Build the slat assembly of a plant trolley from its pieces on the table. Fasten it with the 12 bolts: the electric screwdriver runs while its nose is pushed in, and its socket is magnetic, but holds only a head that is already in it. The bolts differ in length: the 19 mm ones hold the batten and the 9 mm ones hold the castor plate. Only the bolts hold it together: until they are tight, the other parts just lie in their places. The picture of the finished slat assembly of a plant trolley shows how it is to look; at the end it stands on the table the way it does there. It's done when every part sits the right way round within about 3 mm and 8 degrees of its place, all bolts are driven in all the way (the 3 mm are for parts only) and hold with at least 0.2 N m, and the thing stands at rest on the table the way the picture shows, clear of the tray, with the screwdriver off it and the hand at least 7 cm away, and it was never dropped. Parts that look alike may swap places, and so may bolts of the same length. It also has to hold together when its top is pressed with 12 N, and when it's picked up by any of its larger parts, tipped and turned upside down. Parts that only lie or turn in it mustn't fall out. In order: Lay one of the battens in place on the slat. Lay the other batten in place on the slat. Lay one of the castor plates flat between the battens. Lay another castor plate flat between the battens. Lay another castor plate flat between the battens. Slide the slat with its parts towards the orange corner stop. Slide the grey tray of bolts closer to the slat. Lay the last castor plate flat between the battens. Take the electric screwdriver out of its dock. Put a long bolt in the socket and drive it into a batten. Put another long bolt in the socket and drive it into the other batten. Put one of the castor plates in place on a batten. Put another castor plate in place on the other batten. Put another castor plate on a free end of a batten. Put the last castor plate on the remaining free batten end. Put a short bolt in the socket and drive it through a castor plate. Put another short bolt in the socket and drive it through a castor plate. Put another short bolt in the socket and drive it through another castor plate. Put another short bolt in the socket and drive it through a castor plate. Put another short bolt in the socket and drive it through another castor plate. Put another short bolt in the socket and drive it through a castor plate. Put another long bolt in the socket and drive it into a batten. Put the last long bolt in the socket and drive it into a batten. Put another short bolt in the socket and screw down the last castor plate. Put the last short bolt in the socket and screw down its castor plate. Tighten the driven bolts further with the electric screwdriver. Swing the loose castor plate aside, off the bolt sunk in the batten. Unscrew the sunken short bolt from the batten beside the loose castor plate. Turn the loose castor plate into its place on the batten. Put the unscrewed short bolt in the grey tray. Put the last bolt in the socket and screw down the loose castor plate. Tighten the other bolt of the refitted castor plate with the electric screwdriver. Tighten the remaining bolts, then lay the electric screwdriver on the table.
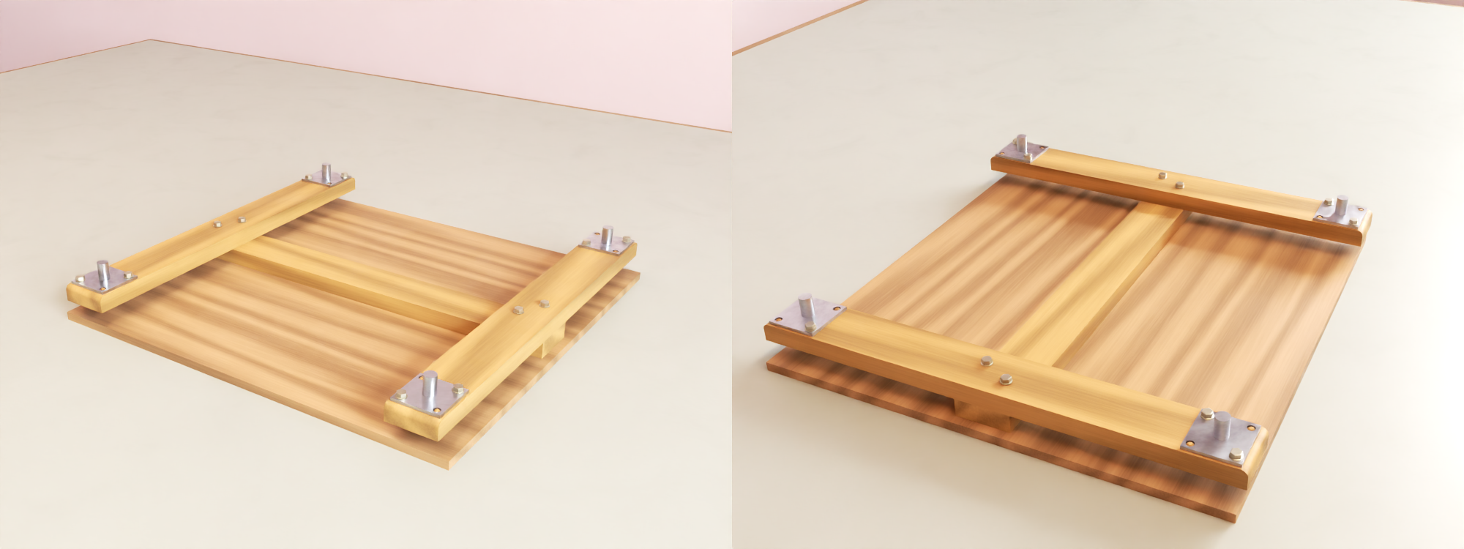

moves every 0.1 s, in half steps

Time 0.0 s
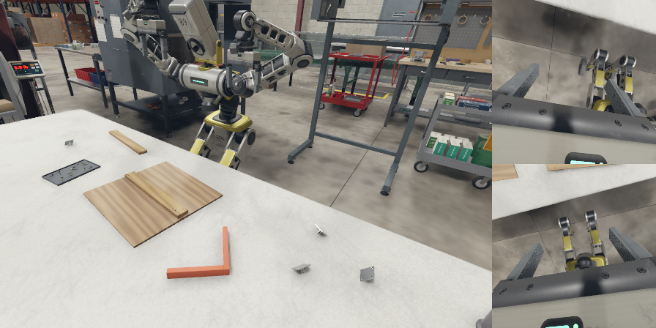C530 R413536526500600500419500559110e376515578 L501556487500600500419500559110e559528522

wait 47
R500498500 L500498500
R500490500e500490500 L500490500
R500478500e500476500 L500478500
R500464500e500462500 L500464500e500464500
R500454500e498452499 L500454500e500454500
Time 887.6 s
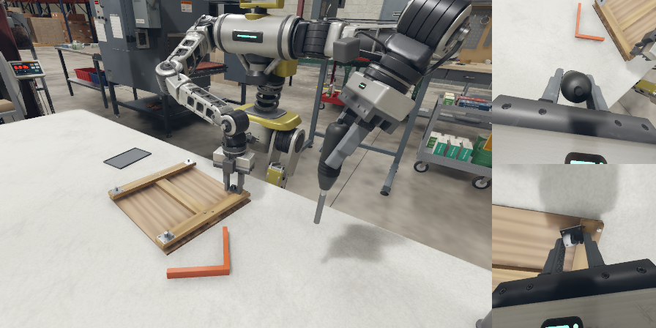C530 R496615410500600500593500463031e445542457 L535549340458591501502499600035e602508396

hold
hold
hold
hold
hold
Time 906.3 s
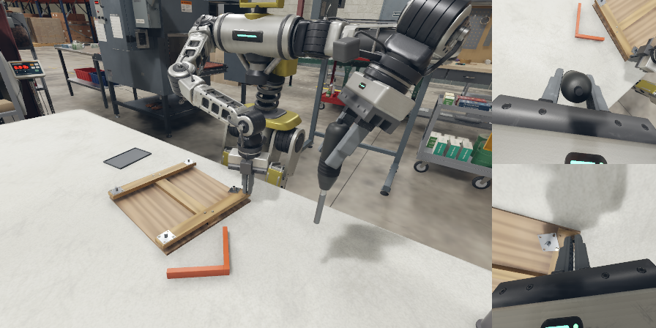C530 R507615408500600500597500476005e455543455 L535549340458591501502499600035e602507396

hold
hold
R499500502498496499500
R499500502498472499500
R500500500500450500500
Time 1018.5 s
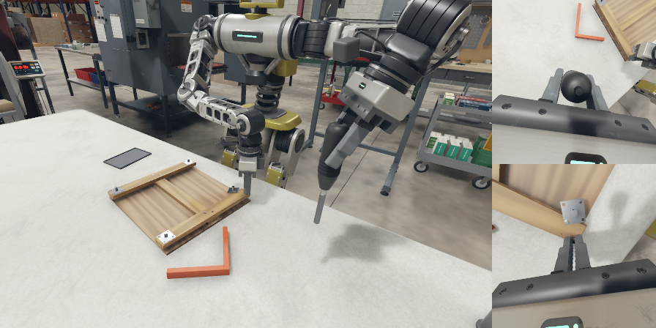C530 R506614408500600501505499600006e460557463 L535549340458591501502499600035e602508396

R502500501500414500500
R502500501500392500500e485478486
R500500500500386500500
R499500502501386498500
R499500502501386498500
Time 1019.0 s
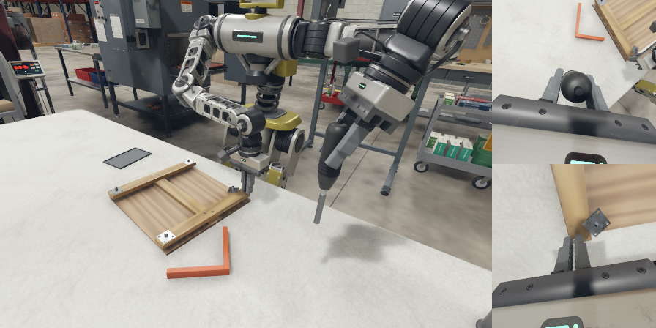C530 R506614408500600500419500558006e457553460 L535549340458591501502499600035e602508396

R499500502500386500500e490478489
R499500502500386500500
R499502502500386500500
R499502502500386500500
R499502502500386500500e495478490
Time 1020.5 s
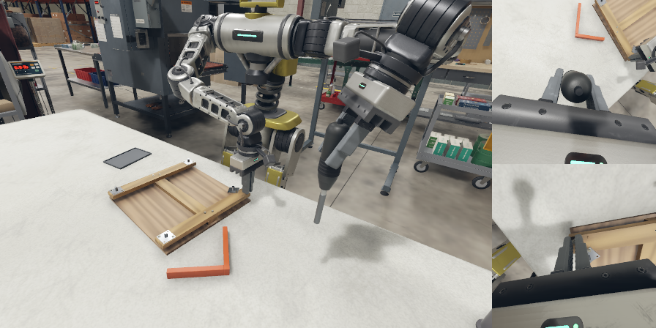C530 R507614408500600500435500424006e455545456 L535549340458591501502499600035e602507396

hold
hold
hold
hold
hold
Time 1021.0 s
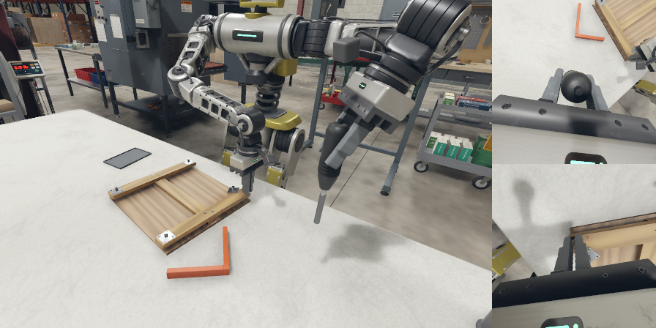C530 R507614408500600500435500424006e455545456 L535549340458591501502499600035e602507396

hold
hold
R497500501500480500500
R497500501500436500500
R497500501500402500500
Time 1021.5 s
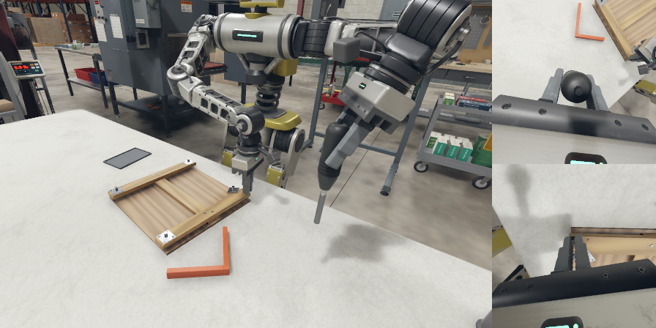C530 R507614408501600500452500412006e454544456 L535549340458591501502499600035e602507396

R497500501499388502500
R497500501499386502500e499480490
R497500501499386502500
R497500501499386502500
R497500501500386500500
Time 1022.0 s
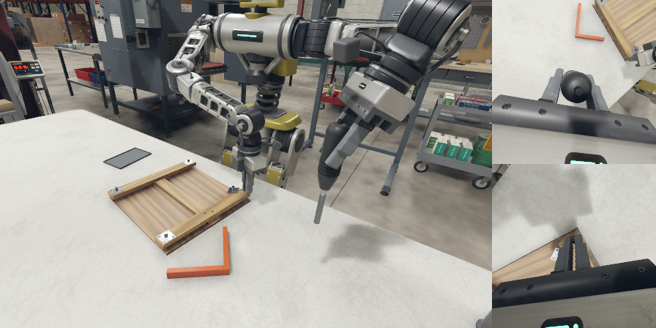C530 R507614408501600500559499420006e454540454 L535549340458591501502499600035e602507396

R497500501500386500500
R497500501499386502500e501484494
R498500499499386502500
R498500499500386500500
R498500499500406500500
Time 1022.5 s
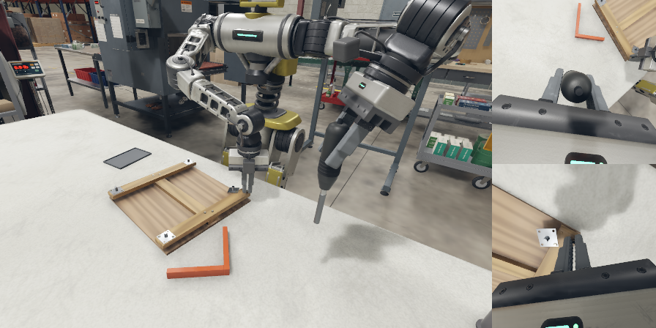C530 R506614408501600501600499509006e454537453 L535549340458591501502499600035e602507396

R498500499500450500500
R500500500500486500514
R500500500500500500506
hold
hold
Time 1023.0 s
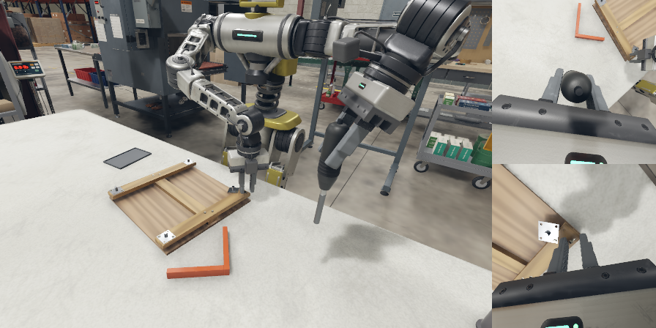C530 R506614408501600501598499522020e454537453 L535549340458591501502499600035e602507396

hold
hold
R502500501500520500500
R502502501500564500500e498500499
R500502500500600500500
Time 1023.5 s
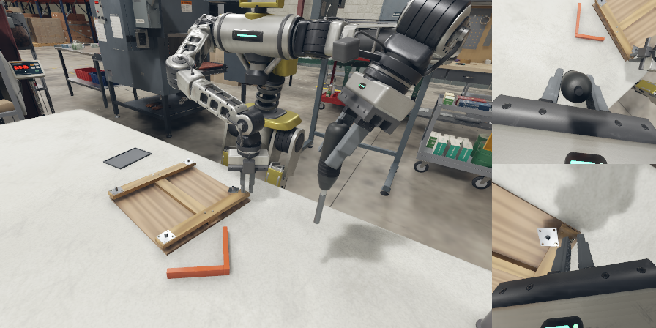C530 R506614408500600501600500492012e454537453 L535550340458591501502499600035e602507396

R500502500500612500500
R500500500500614500500 L500496500
R503500499500614500500
R500504500500614500500e502510504
R500502500500614500500
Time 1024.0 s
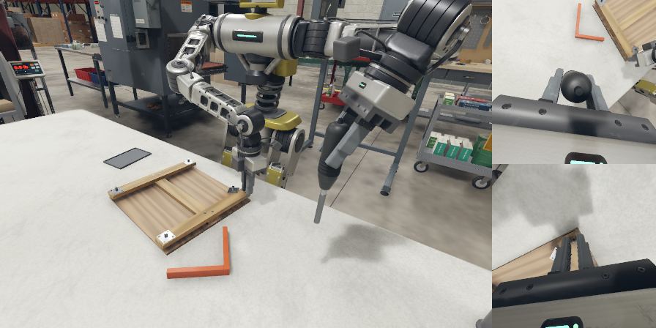C530 R506614408501600500543499410012e454540454 L535549340458591501502499600035e602507396

R500500500500614500500
R498498499500616500500
R497498501502616501500
R499500502502614501500e501512506
R500502500500614500500
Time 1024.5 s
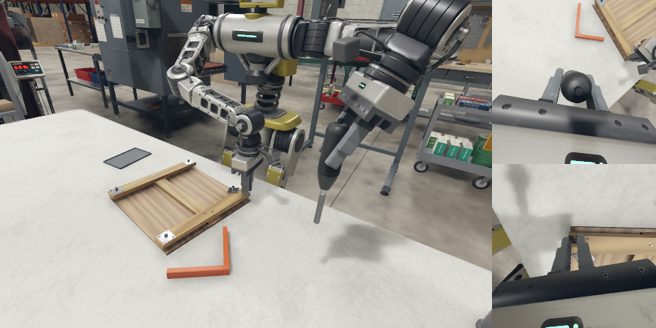C530 R506614408500600500443500418012e454544456 L535549340458591501502499600035e602507396

R501500498500614500500
R502498501500614500500
R501498503499614502500e506512506
R499500502502614501500
R500500500500614500500
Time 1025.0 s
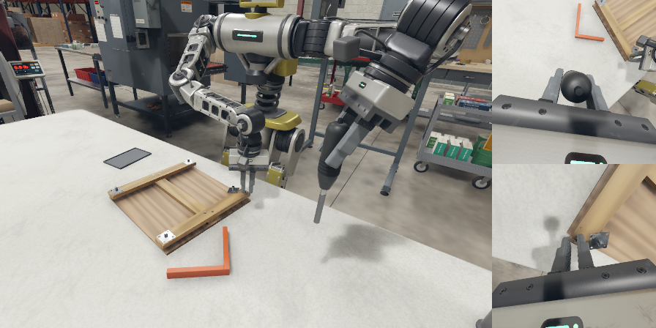C530 R506614408500600500400500497012e455548458 L535549340458591501502499600035e602507396

R502502501500614500500
R499500502500614500500e506518509
R499500502500614500500
R499500502500614500500
R502500501500614500500
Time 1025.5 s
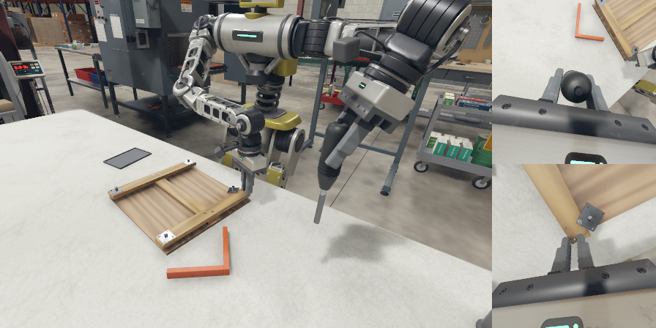C530 R506614409500600500457500590012e458554461 L535549340458591501502499600035e602507396

R500500500500614500500e513518510
R500500500502594501500
R499500502500550500500
R499500502499514502488
hold
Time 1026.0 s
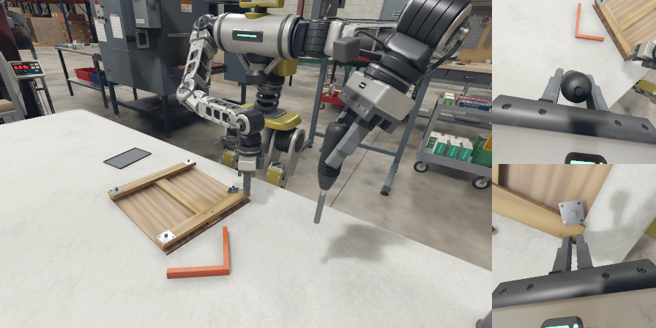C530 R506614409500600500509500600000e460557464 L535549340458591501502499600035e602507396

hold
hold
R500504500500478500500
R500500500500500500500
hold
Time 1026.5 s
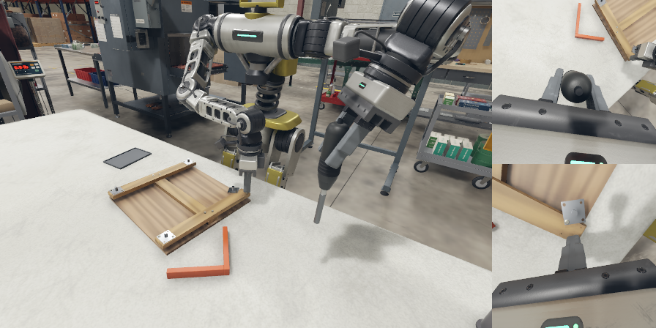C530 R506614409500600500509500600000e460557463 L535549340458591501502499600035e602507396

hold
hold
hold
hold
hold
